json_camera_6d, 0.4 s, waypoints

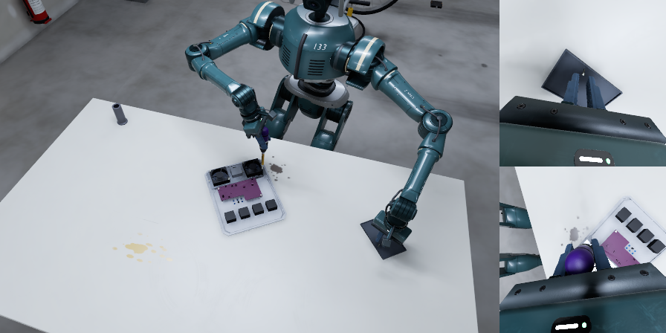R 58 -89 1264, 38 66 65, -30 75 -59, 32. L 460 258 1205, 0 62 79, -71 -55 43, 16. Base. Camera 1136, 0 -62 -78
{"right": {"position": [0.058, -0.089, 1.264], "rotation": [0.874, -0.034, -0.485, -0.298, 0.751, -0.589], "gripper": 0.032}, "left": {"position": [0.460, 0.258, 1.205], "rotation": [-0.700, 0.562, -0.441, -0.714, -0.551, 0.431], "gripper": 0.016}, "base": [0.000, 0.000, 0.000]}

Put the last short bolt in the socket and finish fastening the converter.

{"right": {"position": [0.057, -0.094, 1.257], "rotation": [0.873, -0.035, -0.486, -0.299, 0.750, -0.590], "gripper": 0.000}, "left": {"position": [0.458, 0.255, 1.207], "rotation": [-0.699, 0.560, -0.446, -0.715, -0.544, 0.439], "gripper": 0.016}, "base": [0.000, 0.000, 0.000]}
